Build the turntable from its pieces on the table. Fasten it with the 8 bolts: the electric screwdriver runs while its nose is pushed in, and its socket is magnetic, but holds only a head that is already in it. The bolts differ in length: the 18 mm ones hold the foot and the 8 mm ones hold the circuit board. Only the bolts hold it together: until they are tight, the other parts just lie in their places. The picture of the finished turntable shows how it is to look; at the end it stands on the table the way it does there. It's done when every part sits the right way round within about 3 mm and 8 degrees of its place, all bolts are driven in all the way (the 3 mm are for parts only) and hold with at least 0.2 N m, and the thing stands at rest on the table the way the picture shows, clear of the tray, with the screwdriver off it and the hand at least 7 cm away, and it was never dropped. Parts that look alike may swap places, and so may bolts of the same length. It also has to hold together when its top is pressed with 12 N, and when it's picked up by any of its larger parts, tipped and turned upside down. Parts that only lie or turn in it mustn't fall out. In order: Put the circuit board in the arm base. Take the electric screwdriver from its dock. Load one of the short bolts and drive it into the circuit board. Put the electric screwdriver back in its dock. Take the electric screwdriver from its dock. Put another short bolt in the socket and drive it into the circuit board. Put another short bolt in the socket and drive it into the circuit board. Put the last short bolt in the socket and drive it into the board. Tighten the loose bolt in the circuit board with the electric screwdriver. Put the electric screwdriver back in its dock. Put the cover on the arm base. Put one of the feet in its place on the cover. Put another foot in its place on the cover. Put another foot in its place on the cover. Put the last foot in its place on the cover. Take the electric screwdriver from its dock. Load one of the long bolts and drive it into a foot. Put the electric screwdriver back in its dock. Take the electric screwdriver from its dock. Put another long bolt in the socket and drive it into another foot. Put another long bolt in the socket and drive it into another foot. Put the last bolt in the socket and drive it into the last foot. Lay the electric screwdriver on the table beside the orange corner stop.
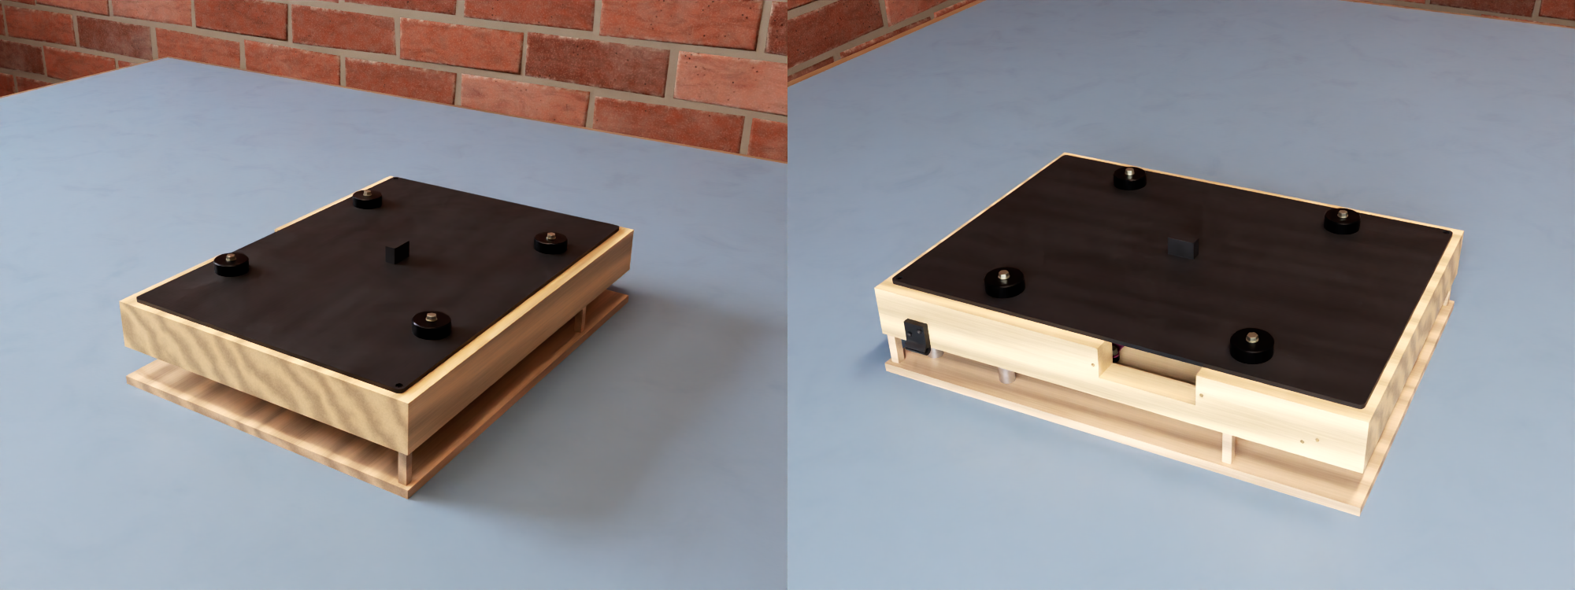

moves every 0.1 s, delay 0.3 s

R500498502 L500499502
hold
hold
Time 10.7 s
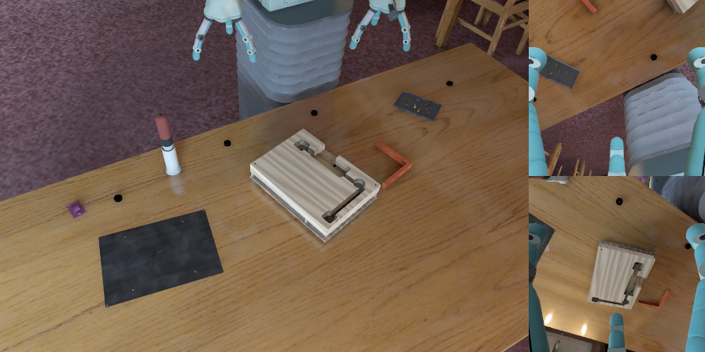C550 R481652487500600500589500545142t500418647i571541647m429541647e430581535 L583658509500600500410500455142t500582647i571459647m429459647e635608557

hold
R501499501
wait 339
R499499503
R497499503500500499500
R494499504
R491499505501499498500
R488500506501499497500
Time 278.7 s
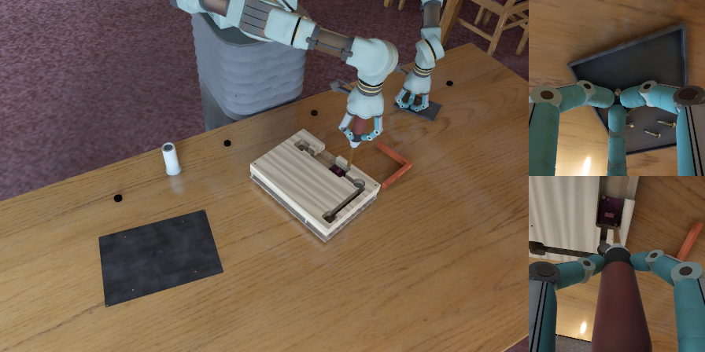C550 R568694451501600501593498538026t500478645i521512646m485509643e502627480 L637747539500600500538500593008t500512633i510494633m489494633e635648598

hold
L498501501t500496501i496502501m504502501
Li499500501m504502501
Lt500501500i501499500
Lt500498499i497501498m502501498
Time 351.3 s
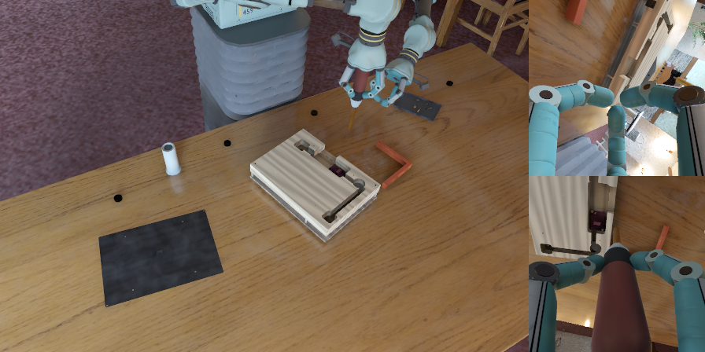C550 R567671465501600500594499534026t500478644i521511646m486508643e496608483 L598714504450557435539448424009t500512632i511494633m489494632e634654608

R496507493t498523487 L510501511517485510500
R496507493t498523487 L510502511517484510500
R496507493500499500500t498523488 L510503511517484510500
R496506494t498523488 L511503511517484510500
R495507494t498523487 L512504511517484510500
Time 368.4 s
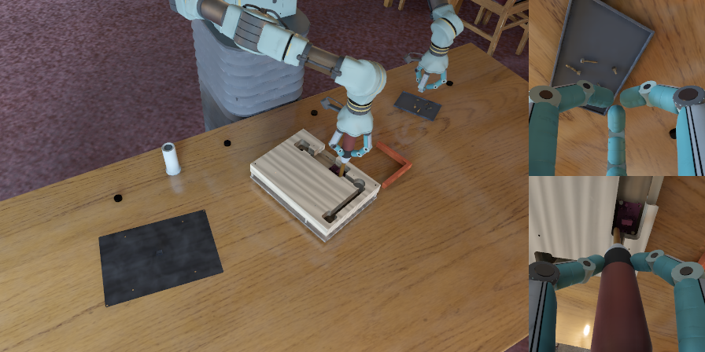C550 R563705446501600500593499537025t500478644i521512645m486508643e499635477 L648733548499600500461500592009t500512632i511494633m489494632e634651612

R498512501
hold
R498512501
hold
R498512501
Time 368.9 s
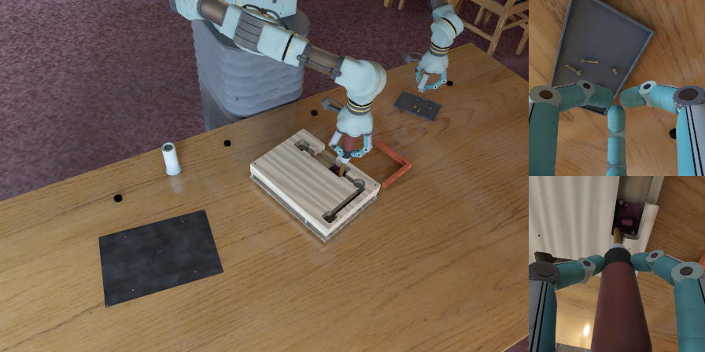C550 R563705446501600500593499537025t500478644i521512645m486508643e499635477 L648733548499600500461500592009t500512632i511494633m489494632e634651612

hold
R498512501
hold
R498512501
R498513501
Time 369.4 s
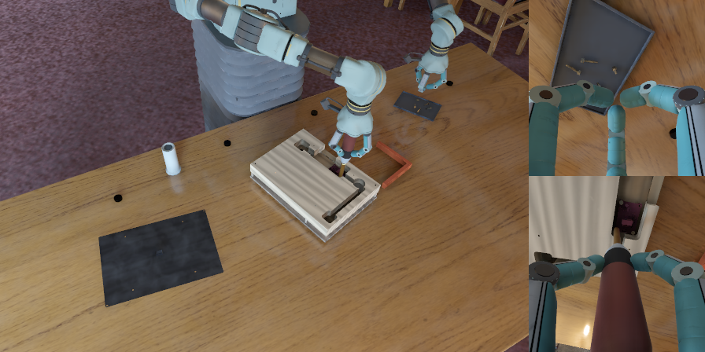C550 R563705446501600500593499537025t500478644i521512645m486508643e499635477 L648733548499600500461500592009t500512632i511494633m489494632e634651612

hold
R498512503501500500500m519483484
hold
R498512502m522485483
hold
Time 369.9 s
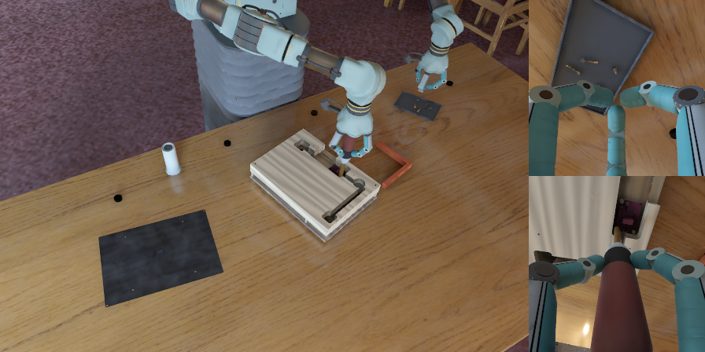C550 R563705445501600500593499537026t500479644i523511645m487510642e499635477 L648733548499600500461500592009t500512632i511494633m489494632e634651612

hold
hold
hold
hold
hold
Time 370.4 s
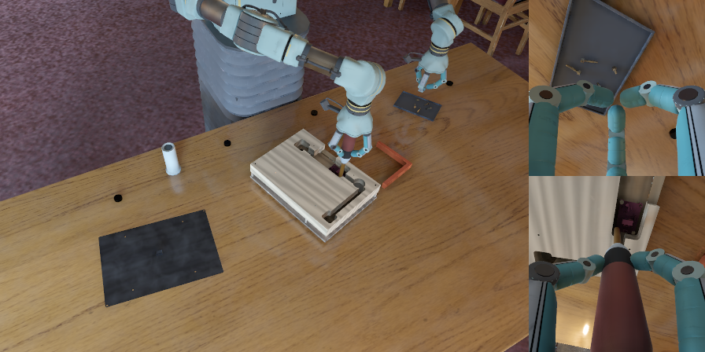C550 R563705445501600500593499538025t500478644i522511645m487509643e499635477 L648733548499600500461500592009t500512632i511494633m489494632e634651612

hold
hold
hold
hold
hold
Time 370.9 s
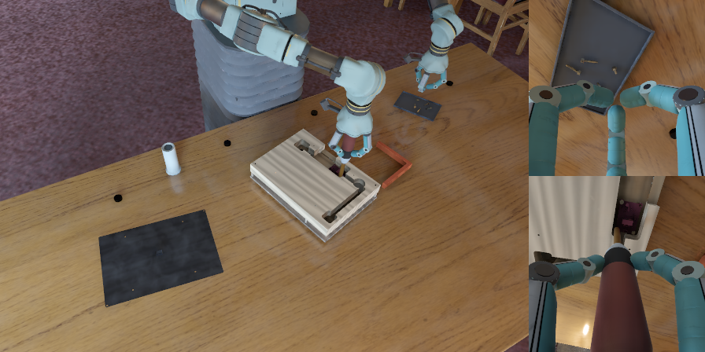C550 R563705445501600500593499537025t500478644i522511645m487509643e499635477 L648733548499600500461500592009t500512632i511494633m489494632e634651612

hold
hold
hold
hold
hold
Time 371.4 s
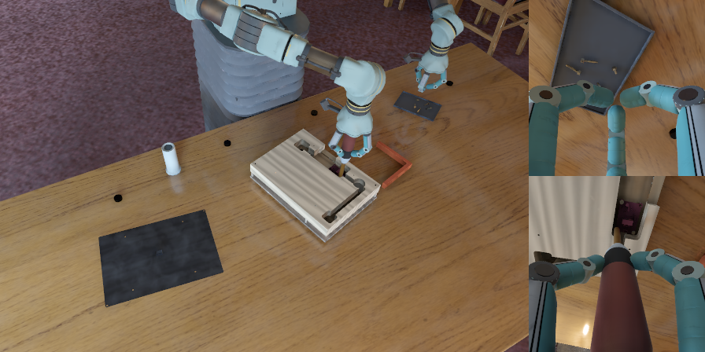C550 R563705445501600500593499537025t500478644i522511645m487509643e499635477 L648733548499600500461500592009t500512632i511494633m489494632e634651612

hold
hold
hold
hold
hold
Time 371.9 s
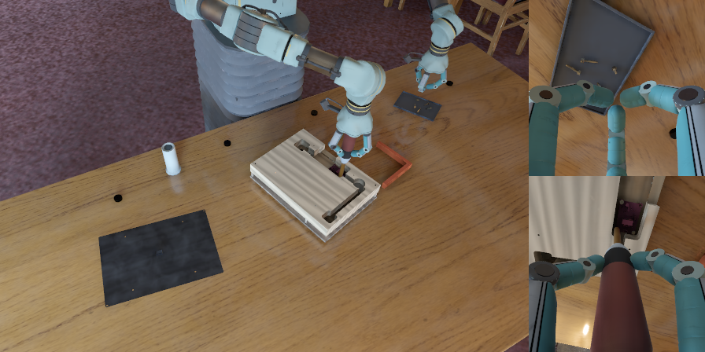C550 R563705445501600500593499537025t500478644i522511645m487509643e499635477 L648733548499600500461500592009t500512632i511494633m489494632e634651612

hold
hold
hold
hold
hold
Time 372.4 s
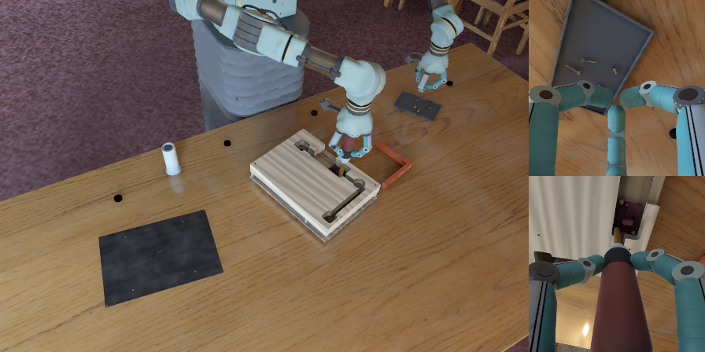C550 R563705445501600500593499537025t500478644i522511645m487509643e499635477 L648733548499600500461500592009t500512632i511494633m489494632e634651612

hold
hold
hold
hold
hold
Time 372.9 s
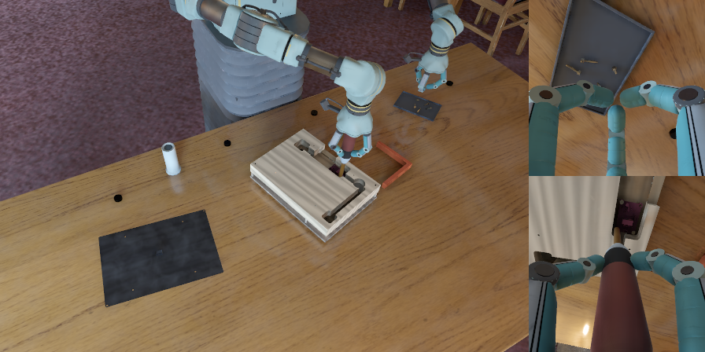C550 R563705445501600500593499537025t500478644i522511645m487509643e499635477 L648733548499600500461500592009t500512632i511494633m489494632e634651612

hold
hold
hold
hold
hold
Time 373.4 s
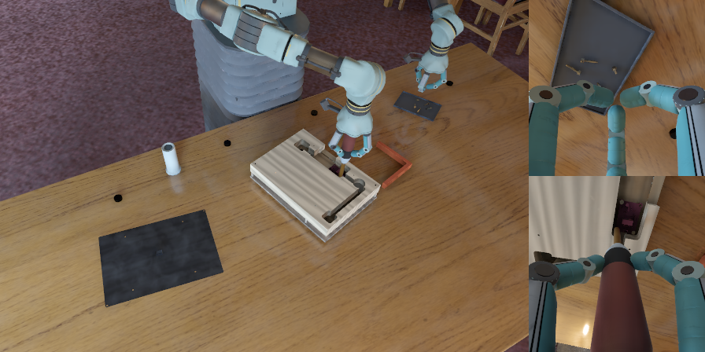C550 R563705445501600500593499537025t500478644i522511645m487509643e499635477 L648733548499600500461500592009t500512632i511494633m489494632e634651612

hold
hold
hold
hold
hold
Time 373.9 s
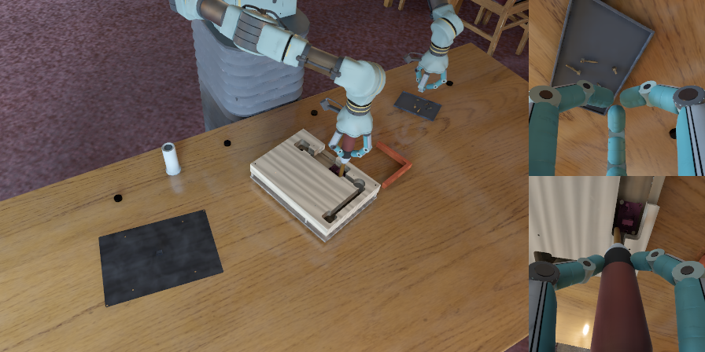C550 R563705445501600500593499537025t500478644i522511645m487509643e499635477 L648733548499600500461500592009t500512632i511494633m489494632e634651612

hold
hold
hold
hold
hold
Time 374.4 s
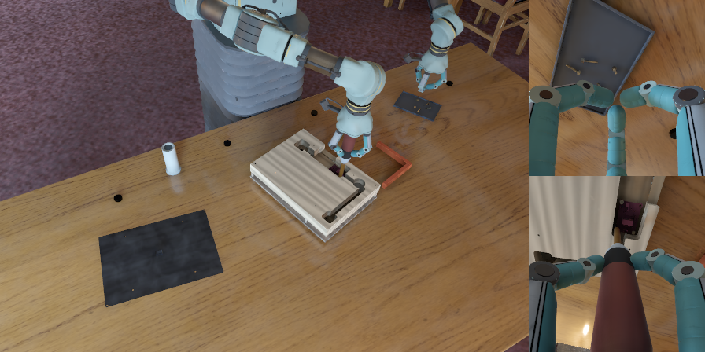C550 R563705445501600500593499537025t500478644i522511645m487509643e499635477 L648733548499600500461500592009t500512632i511494633m489494632e634651612

L499501500
R498509501 L499508499e500512499
R498504501 L499517499500499500500e499521498
R498496501 L499525499e498528498
R499486501 L498526500e497527497
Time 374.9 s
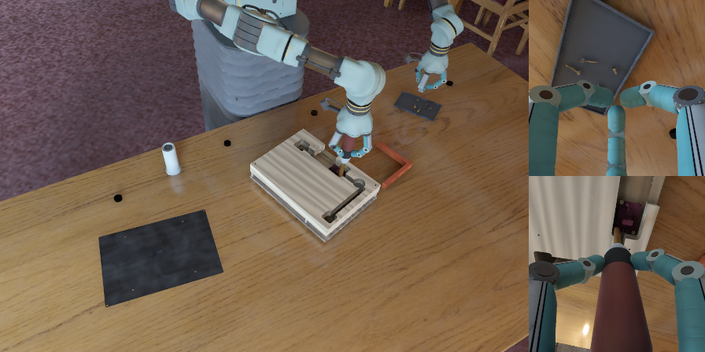C550 R563705445501600500593499537025t500478644i522511645m487509643e499635477 L648733548499600500461500592009t500512632i511494633m489494632e634651612

R499476501e502490502 L498524501500499500500
R498471502 L497520503
R497468502 L498514503
R497474502i468481479 L498509502e499511497
R498484502m525486482 L498505501
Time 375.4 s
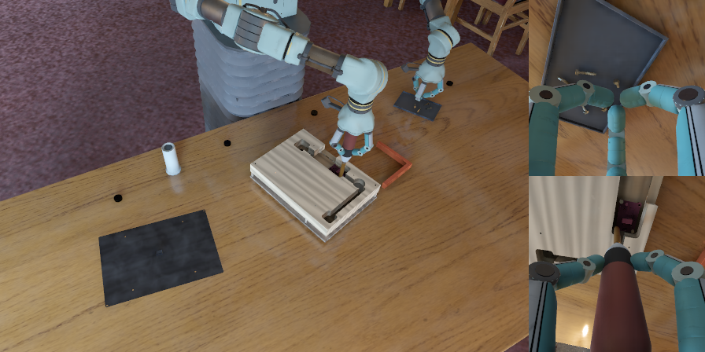C550 R563702445500600501593499538026t500478644i521512645m486509643e499633477 L648743547499600500461499592009t500512632i511494633m489494632e633660612

R498492501
R498496501
Ri469480478m525487482
hold
hold
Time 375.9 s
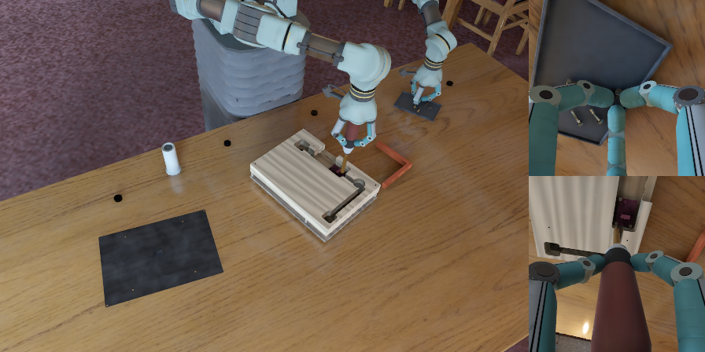C550 R563694445501600500593499538026t500478644i520512645m485508643e498630478 L648747548499600500460500592009t500512632i511494633m489494632e633664612

hold
Ri469480478m525487482
hold
L499500500
L499501500
L499502501
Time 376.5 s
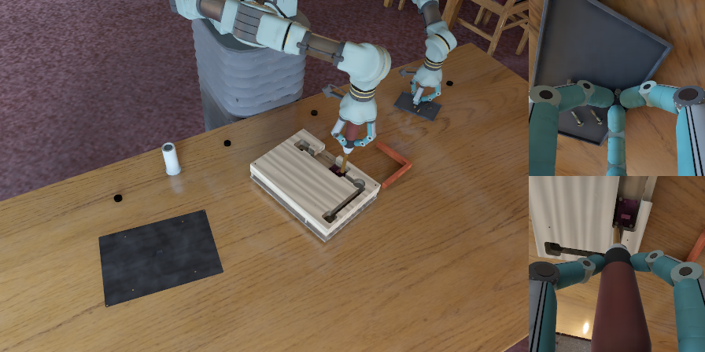C550 R563694445501600500593499538026t500478644i521512645m485509643e498629478 L648747547499600500460500592009t500512632i511494633m489494632e633664612

L499503501t500501501
hold
Lt500499502i498501500m501501501
Lt500497501i496502500m503502500
L499501501t500497501
